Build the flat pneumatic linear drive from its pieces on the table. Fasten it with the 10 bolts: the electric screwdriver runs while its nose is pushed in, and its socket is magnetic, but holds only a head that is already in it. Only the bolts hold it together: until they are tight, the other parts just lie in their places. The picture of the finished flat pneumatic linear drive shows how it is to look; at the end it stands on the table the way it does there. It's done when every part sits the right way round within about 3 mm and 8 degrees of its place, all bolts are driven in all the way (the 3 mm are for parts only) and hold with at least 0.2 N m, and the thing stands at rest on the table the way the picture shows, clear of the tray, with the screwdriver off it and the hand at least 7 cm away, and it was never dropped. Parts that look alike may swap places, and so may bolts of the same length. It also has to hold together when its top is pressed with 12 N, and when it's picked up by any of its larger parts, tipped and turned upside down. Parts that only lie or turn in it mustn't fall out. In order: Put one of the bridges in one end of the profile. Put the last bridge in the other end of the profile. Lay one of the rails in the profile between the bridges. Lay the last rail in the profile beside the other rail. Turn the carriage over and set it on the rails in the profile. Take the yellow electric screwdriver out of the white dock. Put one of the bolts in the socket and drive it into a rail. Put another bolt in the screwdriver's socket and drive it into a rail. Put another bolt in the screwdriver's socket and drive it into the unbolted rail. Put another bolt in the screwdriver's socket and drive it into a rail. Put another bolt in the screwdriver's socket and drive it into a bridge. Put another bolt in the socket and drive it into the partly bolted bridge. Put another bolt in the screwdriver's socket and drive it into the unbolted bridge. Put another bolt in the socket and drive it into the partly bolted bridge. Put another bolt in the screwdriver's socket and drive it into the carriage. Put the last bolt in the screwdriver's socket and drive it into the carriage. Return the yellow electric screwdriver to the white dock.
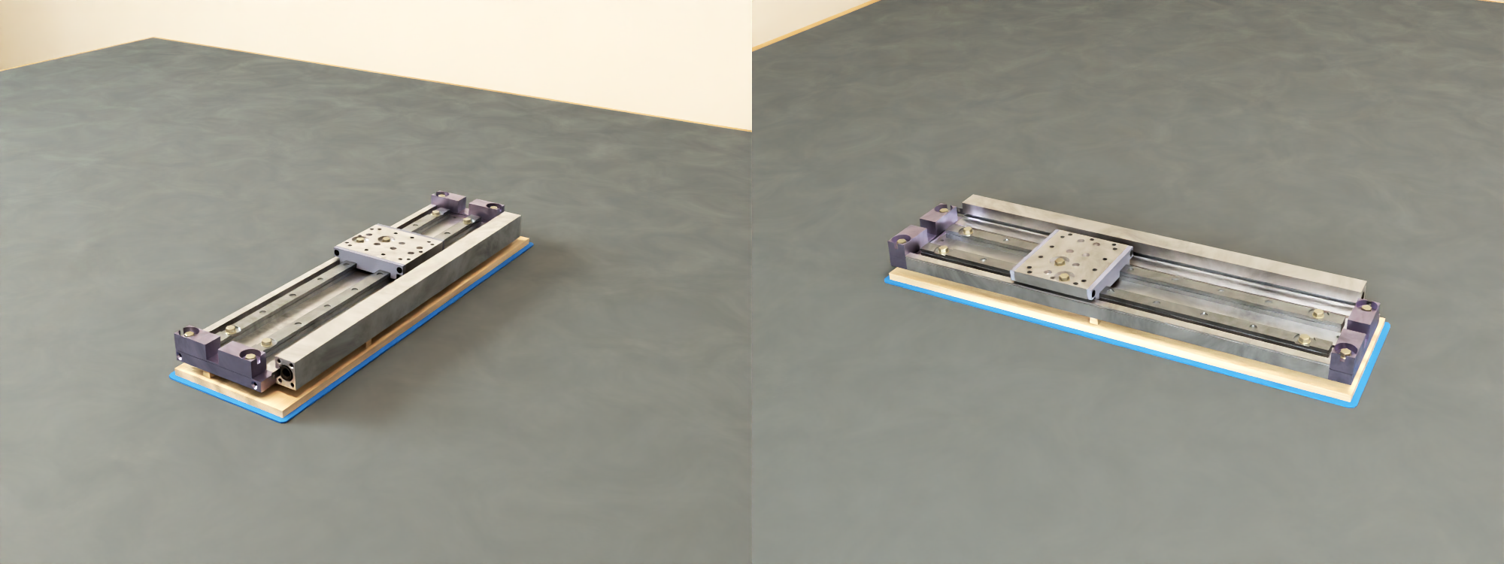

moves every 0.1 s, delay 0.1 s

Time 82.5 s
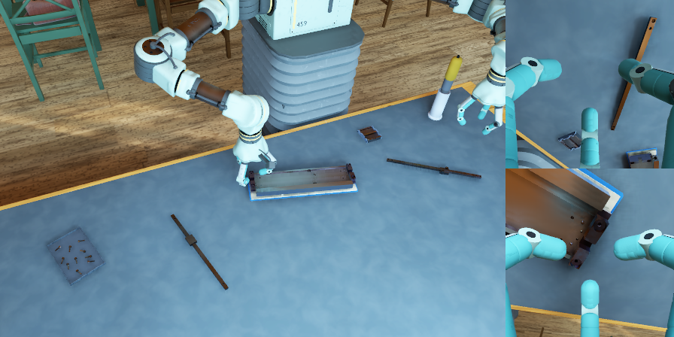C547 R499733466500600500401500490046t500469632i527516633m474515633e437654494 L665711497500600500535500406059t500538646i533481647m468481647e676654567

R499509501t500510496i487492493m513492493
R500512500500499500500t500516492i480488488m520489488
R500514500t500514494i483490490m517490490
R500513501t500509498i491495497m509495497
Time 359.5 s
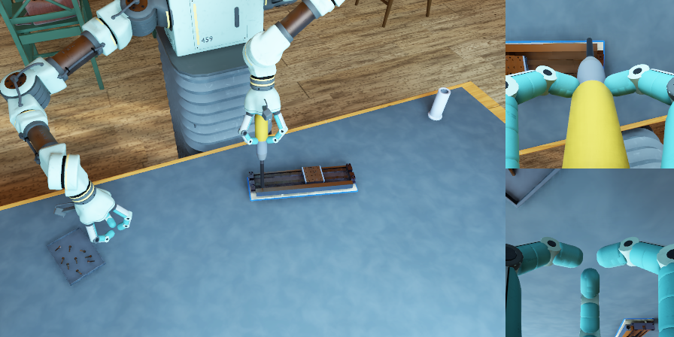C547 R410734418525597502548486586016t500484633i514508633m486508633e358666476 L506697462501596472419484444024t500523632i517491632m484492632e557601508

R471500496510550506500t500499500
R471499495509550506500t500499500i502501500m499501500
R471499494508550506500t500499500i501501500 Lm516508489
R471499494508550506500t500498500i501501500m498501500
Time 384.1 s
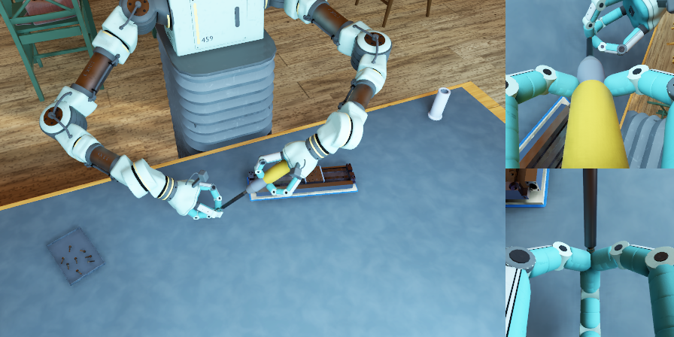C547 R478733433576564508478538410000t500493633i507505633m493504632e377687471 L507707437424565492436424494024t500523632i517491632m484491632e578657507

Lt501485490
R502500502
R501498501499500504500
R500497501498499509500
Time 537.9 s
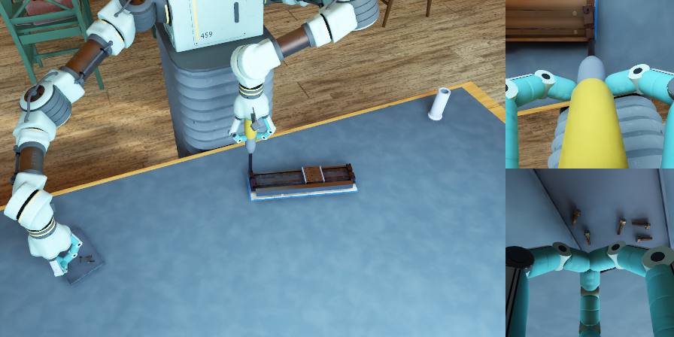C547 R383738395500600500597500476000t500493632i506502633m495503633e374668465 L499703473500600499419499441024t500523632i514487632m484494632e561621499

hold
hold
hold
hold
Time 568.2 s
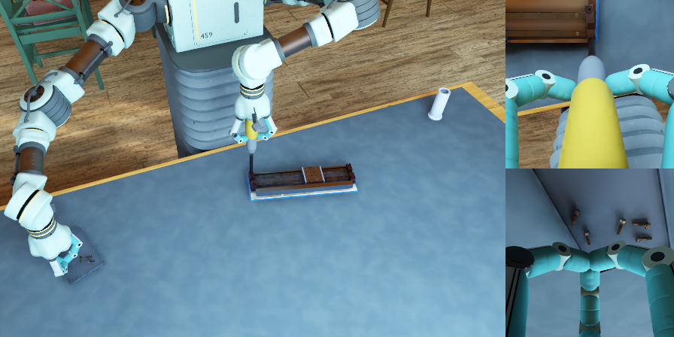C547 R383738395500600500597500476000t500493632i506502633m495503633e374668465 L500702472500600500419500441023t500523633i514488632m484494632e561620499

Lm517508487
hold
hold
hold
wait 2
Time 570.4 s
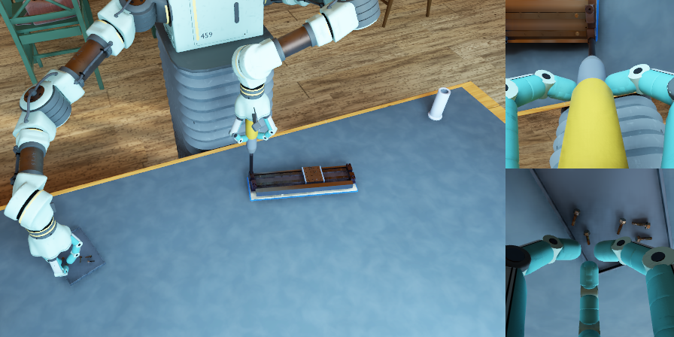C547 R383738395500600500597500476034t500471648i521512648m480511647e374668465 L500702472500600500419500441023t500523633i514488632m484494632e561620499

Rt500474495i526515494m471517495
Rt500487497i511506496m484509495
Rm492505497 Lm516508488
Rt500496499i502501499
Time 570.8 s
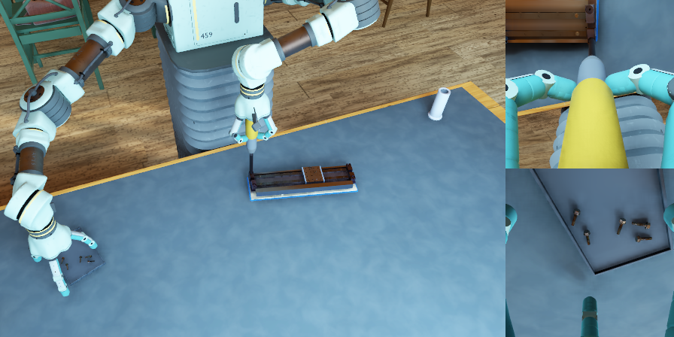C547 R383738395500600500597500476142t500421647i569540647m433539648e374668465 L500702472500600500419500441023t500523633i514488632m484494632e561620499

hold
Rt500501500
Rt500501500
hold
hold
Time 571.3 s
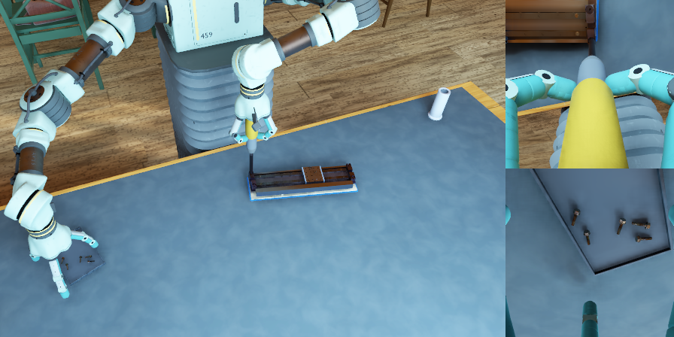C547 R383738395500600500597500476142t500418647i571541646m430541647e374668465 L500702472500600500419500441023t500523633i514488632m484494632e561620499

R501497502t500502501i497499501m502499501
R501494502t500508503i490494504m509494504
R501489502t500514504i482490505m517490505
R500483502t500521504i473484505m527484505
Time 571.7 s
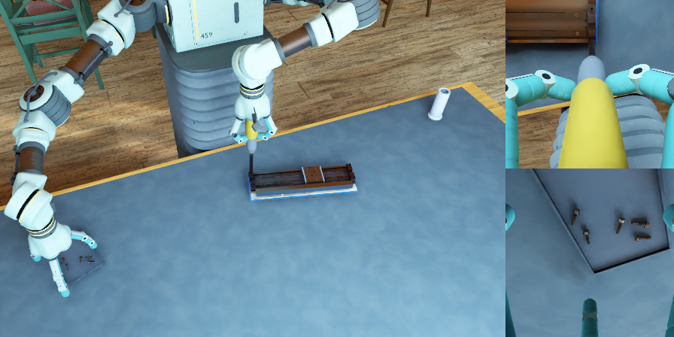C547 R383737395500600500597500476135t500423649i565537649m435538649e374668465 L500702472500600500419500441023t500523633i514488632m484494632e561620499

R503479503500498500500t500515502i479488502
R508477505501493500500t500515500i480489499m520489499
R515480508502485499500t500507499i492496498m508496498
R523485512504477499500t500513497i486492495m514492494
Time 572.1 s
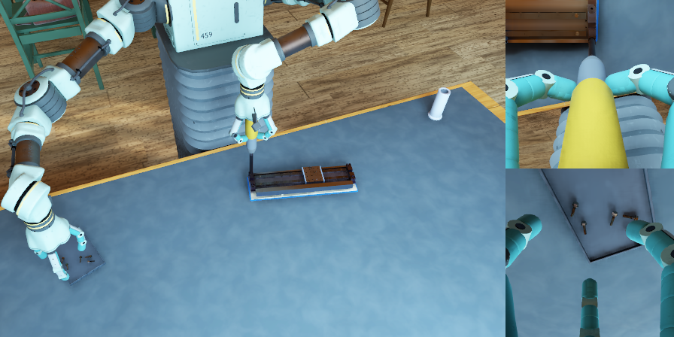C547 R385731396500600500598500481079t500445651i538522651m462522652e372665465 L500702472500600500419500441023t500523633i514488632m484494632e561620499

R530491515505470499500t500510497i488493494m511493494
R535494518506466498500t500501498i500500497m499500497
R536496519506464497500t500496498i513507499m488507499
R536496520506463497500t500489498i522512500m479512500
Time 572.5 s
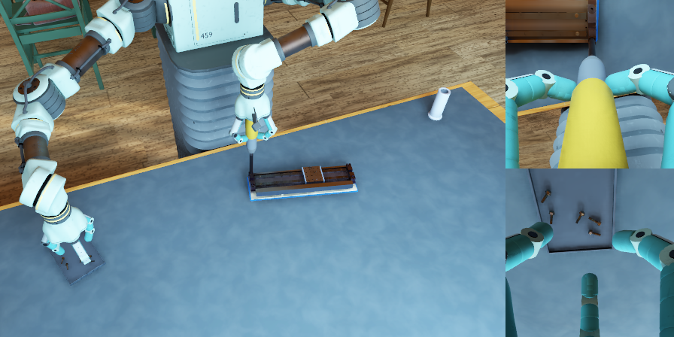C547 R395728401500600507598498518062t500453648i530517646m469518647e372662464 L500702472500600500419500441023t500523633i514488632m484494632e561620499

R537496520506463496500t500502499i508504500m493504500
R537495520506463495500t500496500i508505500m492505500
R537496520506463494500t500499500i503502500m497502500
R537496519506463494500
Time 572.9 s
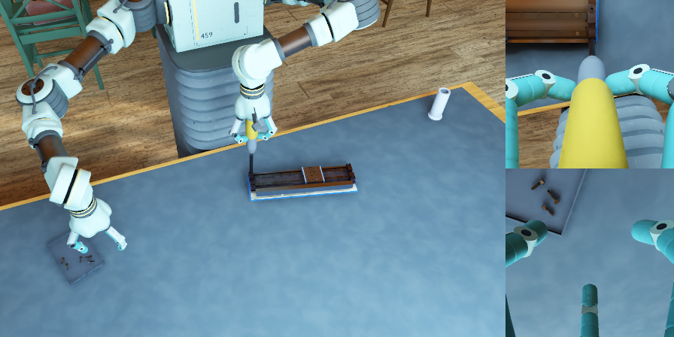C547 R409727408500599514579491561088t500448647i545526647m455526647e375661462 L500702472500600500419500441023t500523633i514488632m484494632e561620499

R537497520506464494500t500501500i499500500m501500500
R538496519506464493500 Lt500484489
R537496520506464492500i498499500
R537496519506464491500t500508499i490494499m509494499
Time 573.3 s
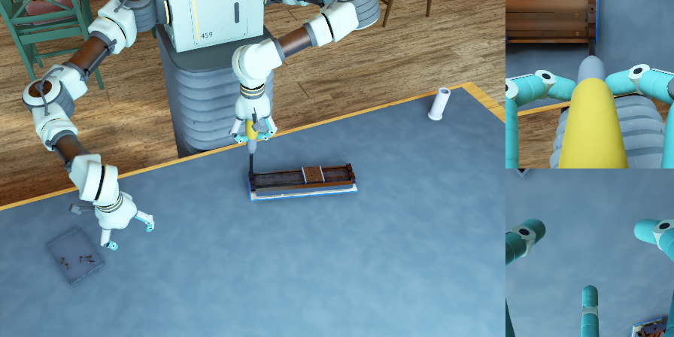C547 R422726415500598522542480588089t500448647i545526647m455527647e380660459 L500702472500600500419500441023t500523632i514488632m484494632e561620499

R536496519506464490500t500514498i482490497m517490497
R536496519506464489500t500522496i474485493m526484493
R536497520506465489500t500498501i504502501m496502501
R536498519506465489500t500491502
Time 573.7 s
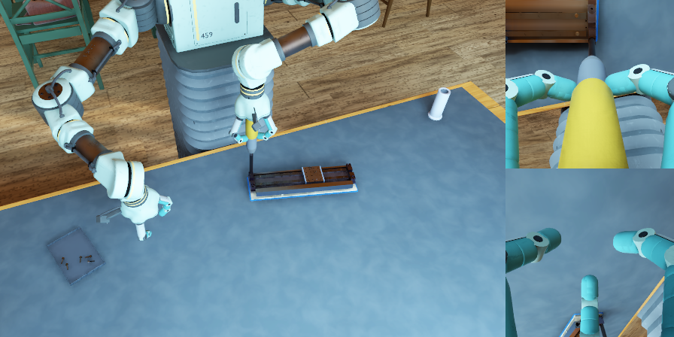C547 R436725421500596529496471596046t500465644i525515643m475515643e387659456 L500702472500600500419500441023t500523633i514488632m484494632e561620499

R537498520506465488500t500491502i513507503m487507503
R537497520506465487500t500498500
R537496520506466486500t500502500i499500500m501500500
R537496519507466486500i499500500
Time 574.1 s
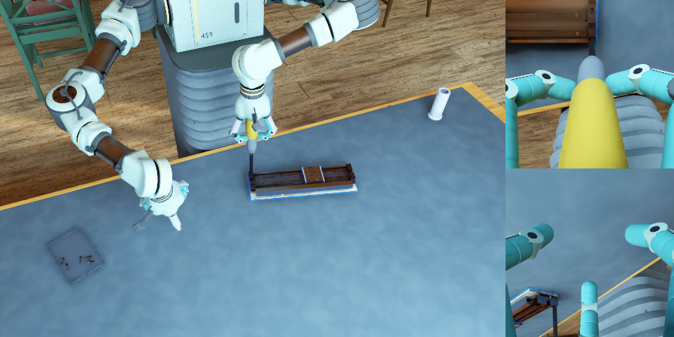C547 R449725428500593536451468581073t500455647i539522646m461522647e395659453 L500702472500600500419500441023t500523633i514488632m484494632e561620499

R537497519507466485500i498499500m503499500e531504494
R536497519506466484500t500507499i491495499m509495498
R536498519506467484500t500513497i484491496m516491496
R536497519506467483500t500519495i477487493m522487493
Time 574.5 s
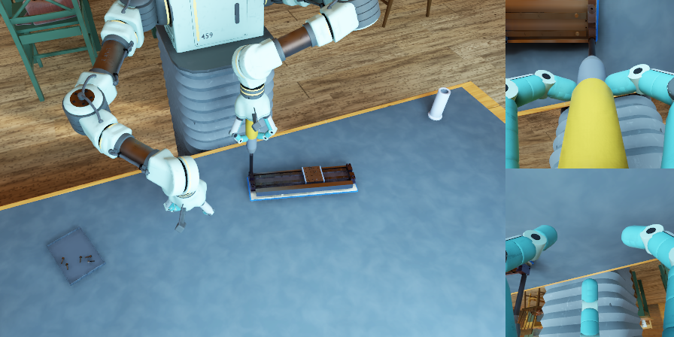C547 R462724435500590544417476549061t500461646i533519646m467519646e405660451 L500702472500600500419500441023t500523633i514488632m484494632e561621499

R536497519506468483500t500498501i504502501m497502501
R536498519505470483500
R534500519505475485500t500491503i512507504
R533503520504481489500
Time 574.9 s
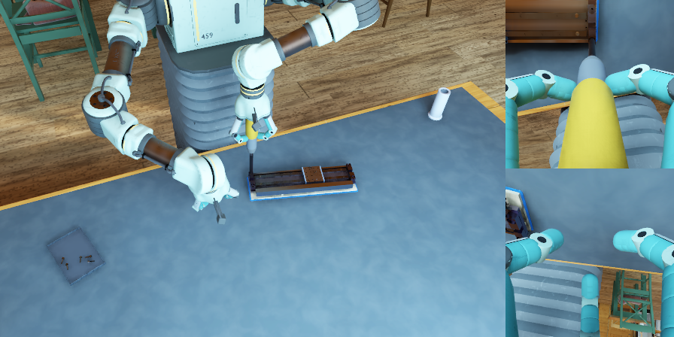C547 R476724442499587550401493511055t500463646i530518646m470518646e416660450 L500702472500600500419500441023t500523633i514488632m484494632e561621499

R532505522502488493500m498501501
R531507522
R529508522500498499500
R526509521
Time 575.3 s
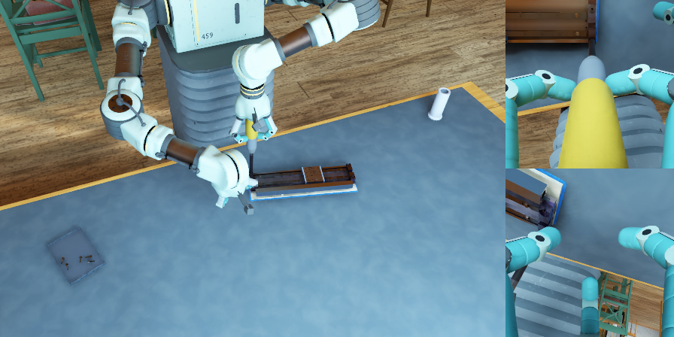C547 R487726449499585552400501496060t500462647i533519647m467519647e425663450 L500702472500600500419500441023t500523633i514488632m484494632e561621499

R522509518
R516508516
R511506513
R507504509
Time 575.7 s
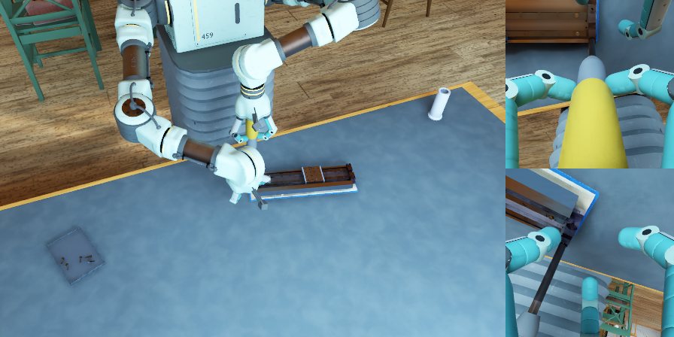C547 R495730455499585553400501496060t500462647i533519647m467519647e432667452 L500702472500600500419500441023t500523633i514488632m484494632e561621499

R504502506
hold
hold
hold
hold
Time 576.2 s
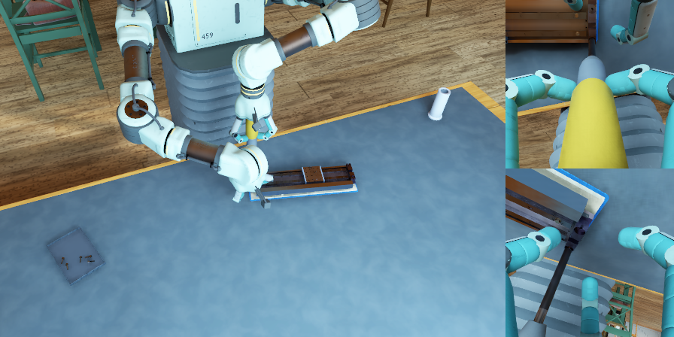C547 R496731457499585553400501496060t500462647i533519647m467519647e433668452 L500702472500600500419500441023t500523633i514488632m484494632e561621499

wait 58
L499499502
hold
L499500501
hold
L500500501
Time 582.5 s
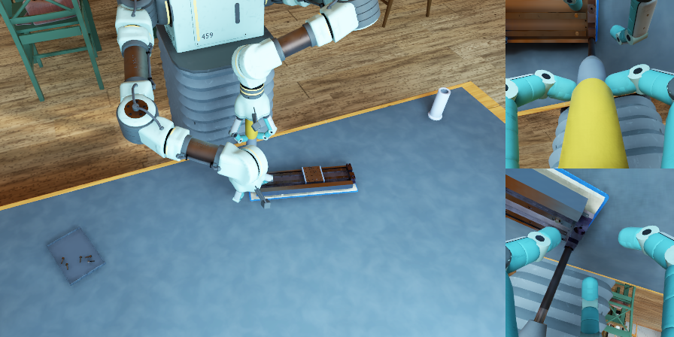C547 R496731457499585553400501496060t500462647i533519647m467519647e433668452 L500702472500600500419500441023t500523632i514488632m484494632e561621499

hold
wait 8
L500502502
L500503502
hold
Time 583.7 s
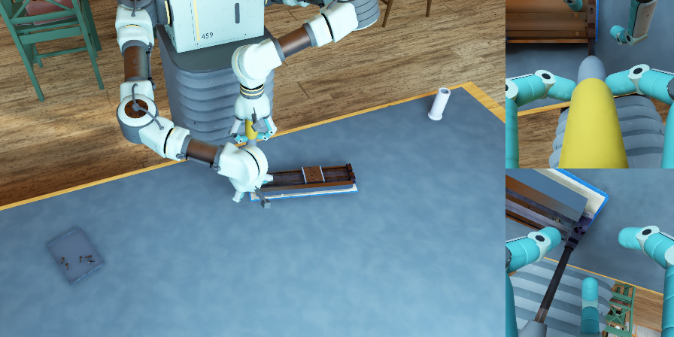C547 R496731457499585553400501496060t500462647i533519647m467519647e433668452 L499703472500600500419500441023t500523632i514488632m484494632e561621499

L500502501
L500503501
hold
hold
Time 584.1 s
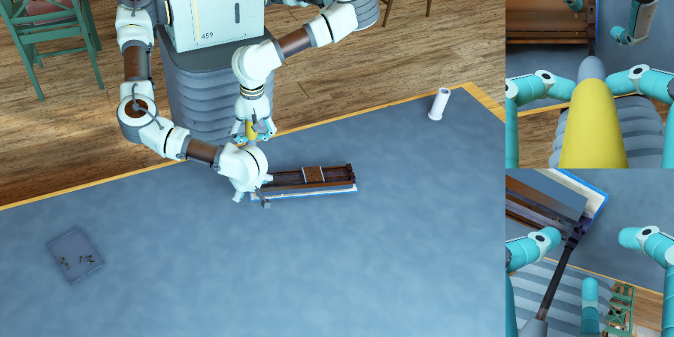C547 R496731457499585553400501496060t500462647i533519647m467519647e433668452 L499703472500600500419500441023t500523632i514488632m484494632e561621499

L500503502
hold
L500503502
hold
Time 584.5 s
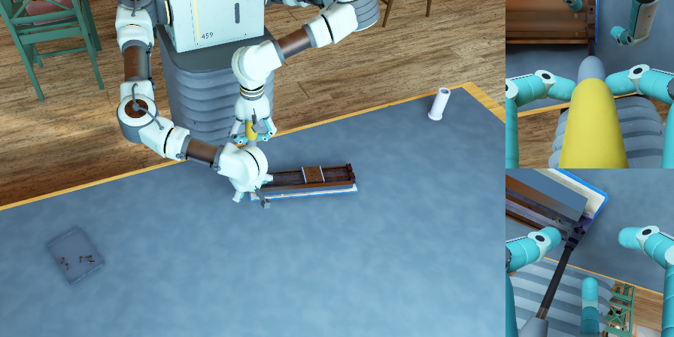C547 R496731457499585553400501496060t500462647i533519647m467519647e433668452 L499703472500600500419500441023t500523632i514488632m484494632e561621499

hold
hold
hold
hold
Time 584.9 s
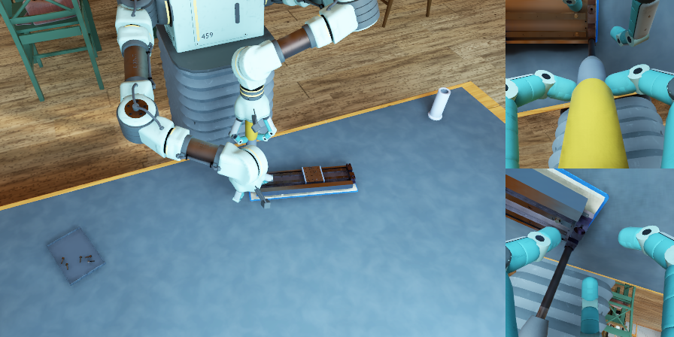C547 R496731457499585553400501496060t500462647i533519647m467519647e433668452 L499703472500600500419500441023t500523632i514488632m484494632e561621499

hold
L500503501
hold
hold
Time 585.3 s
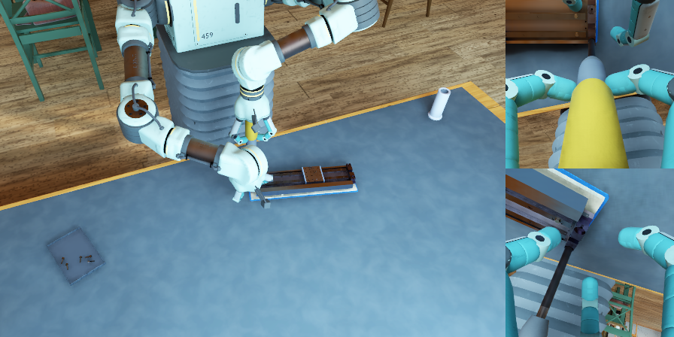C547 R496731457499585553400501496060t500462647i533519647m467519647e433668452 L499704472500600500419500441023t500523632i514488632m484494632e561621499

L500503502
hold
L500504502
hold
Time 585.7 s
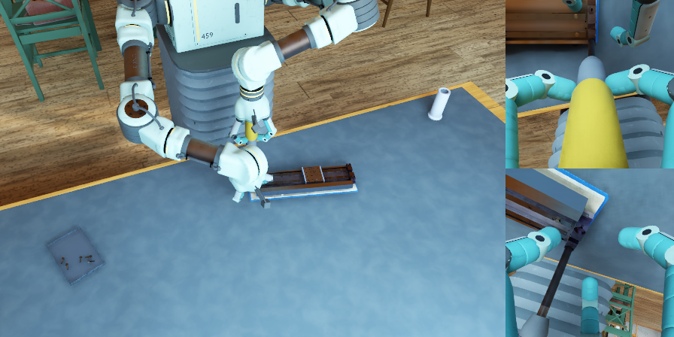C547 R496731457499585553400501496060t500462647i533519647m467519647e433668452 L499704472500600500419500441023t500523632i514488632m484494632e561622499

hold
hold
hold
hold
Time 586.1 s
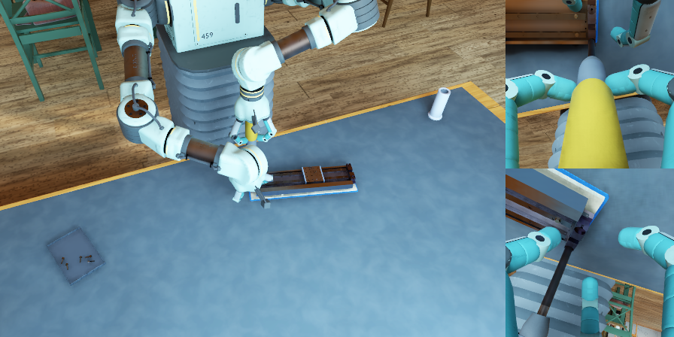C547 R496731457499585553400501496060t500462647i533519647m467519647e433668452 L499704472500600500419500441023t500523632i514487632m484494632e561622499

L500504501
hold
hold
L500503502
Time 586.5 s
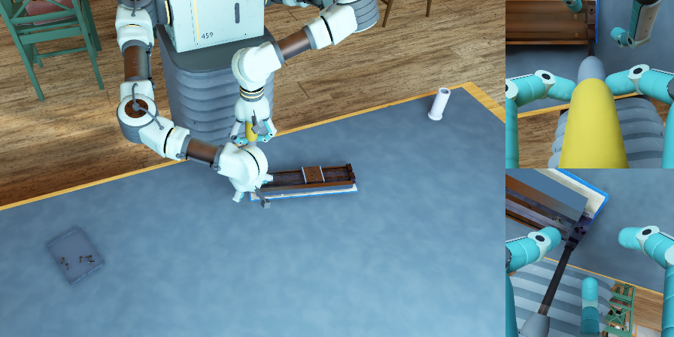C547 R496731457499585553400501496060t500462647i533519647m467519647e433668452 L499704472500600500419500441024t500523632i514487632m484494632e561622498

hold
hold
hold
L500504502
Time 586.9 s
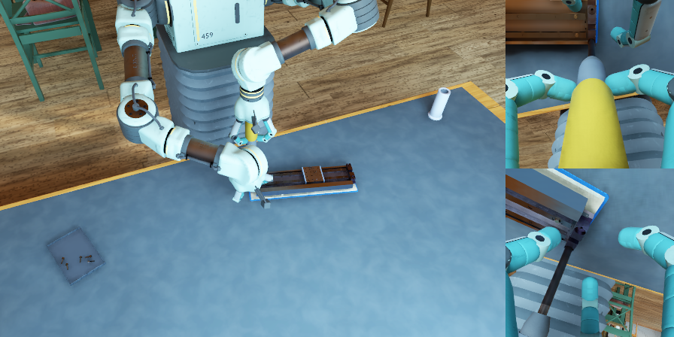C547 R496731457499585553400501496060t500462647i533519647m467519647e433668452 L499704472500600500419500441023t500523632i514487632m484494632e560622498

hold
hold
hold
hold
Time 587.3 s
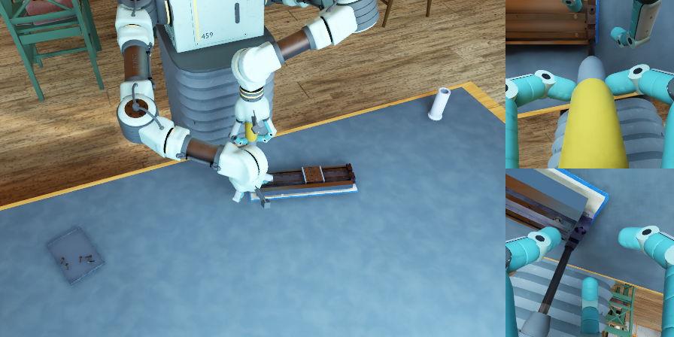C547 R496731457499585553400501496060t500462647i533519647m467519647e433668452 L499705472500600499419500441023t500523632i514487632m484494632e560622498

hold
hold
hold
L500504501
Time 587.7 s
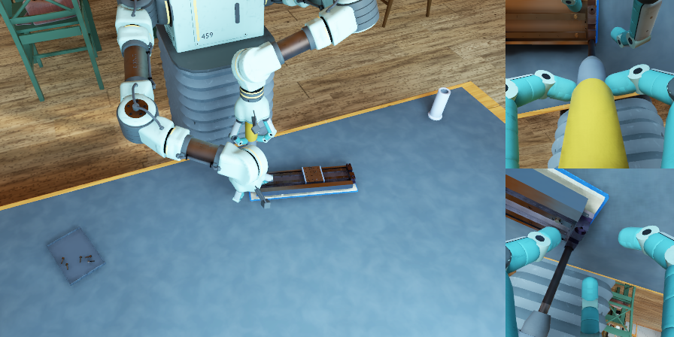C547 R496731457499585553400501496060t500462647i533519647m467519647e433668452 L499705472500600500419500441023t500523632i514487632m484494632e561622498

hold
Li486520482m517504489
L502503501500501499500t500480488i489525483m520501490
L501503501t500489497i494513495m513502494
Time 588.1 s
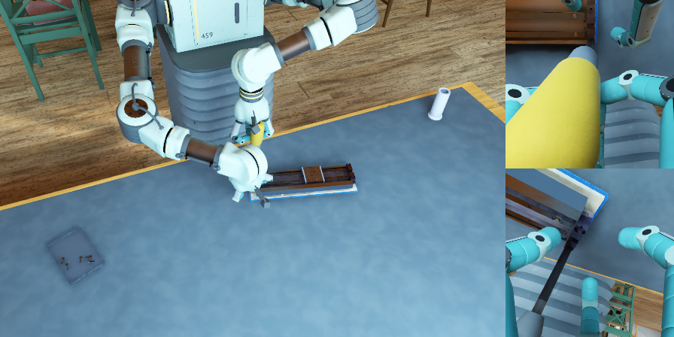C547 R496731457499585553400501496060t500462647i533519647m467519647e433668452 L499706472500600500419500441002t500513626i502493624m493501624e561623498

L500501501i491509494m514503493
L500498502t500490496i489511491m516504490
L500498502t500489494i487512488m517505487
Lt500489494m518505487
